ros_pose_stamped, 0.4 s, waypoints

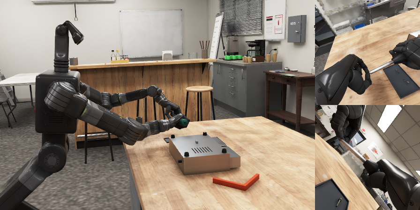R 664 166 837, 85 -1 -53, 50 35 79, 0, tips 37 64 103, 19 34 73, 6 33 73, -9 28 70, -20 27 70. L 613 306 837, 0 -38 -92, -100 -1 0, 0, tips 18 -40 106, 19 -52 108, 7 -45 63, -10 -43 56, -22 -42 51. Base. Camera 179 -1571 1303, 17 97 -19, 98 -18 -4
right_pose: {position: {x: 0.6636, y: 0.1664, z: 0.8367}, orientation: {x: 0.500, y: 0.718, z: 0.273, w: 0.400}}
right_gripper: {position: 0.0000}
right_thumb: {thumb_x: 0.0366, thumb_y: 0.0638, thumb_z: 0.1028}
right_index: {index_x: 0.0193, index_y: 0.0340, index_z: 0.0734}
right_middle: {middle_x: 0.0055, middle_y: 0.0326, middle_z: 0.0735}
right_ring: {ring_x: -0.0087, ring_y: 0.0280, ring_z: 0.0705}
right_little: {little_x: -0.0202, little_y: 0.0271, little_z: 0.0697}
left_pose: {position: {x: 0.6133, y: 0.3056, z: 0.8373}, orientation: {x: 0.696, y: -0.691, z: 0.139, w: 0.137}}
left_gripper: {position: 0.0000}
left_thumb: {thumb_x: 0.0180, thumb_y: -0.0403, thumb_z: 0.1063}
left_index: {index_x: 0.0190, index_y: -0.0524, index_z: 0.1081}
left_middle: {middle_x: 0.0066, middle_y: -0.0449, middle_z: 0.0627}
left_ring: {ring_x: -0.0104, ring_y: -0.0432, ring_z: 0.0563}
left_little: {little_x: -0.0219, little_y: -0.0418, little_z: 0.0509}
base: {forward: 0.0000, left: 0.0000, turn_left: 0.000}

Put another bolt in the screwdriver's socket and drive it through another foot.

right_pose: {position: {x: 0.6640, y: 0.1704, z: 0.8364}, orientation: {x: 0.501, y: 0.720, z: 0.271, w: 0.397}}
right_thumb: {thumb_x: 0.0341, thumb_y: 0.0737, thumb_z: 0.0970}
right_index: {index_x: 0.0205, index_y: 0.0440, index_z: 0.0514}
right_middle: {middle_x: 0.0053, middle_y: 0.0436, middle_z: 0.0535}
right_ring: {ring_x: -0.0100, ring_y: 0.0417, ring_z: 0.0462}
right_little: {little_x: -0.0229, little_y: 0.0403, little_z: 0.0468}
left_pose: {position: {x: 0.6131, y: 0.3056, z: 0.8375}, orientation: {x: 0.696, y: -0.691, z: 0.139, w: 0.137}}
left_thumb: {thumb_x: 0.0186, thumb_y: -0.0573, thumb_z: 0.0934}
left_index: {index_x: 0.0230, index_y: -0.0356, index_z: 0.0958}
left_middle: {middle_x: 0.0066, middle_y: -0.0449, middle_z: 0.0626}
left_ring: {ring_x: -0.0106, ring_y: -0.0434, ring_z: 0.0561}
left_little: {little_x: -0.0214, little_y: -0.0418, little_z: 0.0508}
base: {forward: -0.0001, left: 0.0002, turn_left: 0.000}
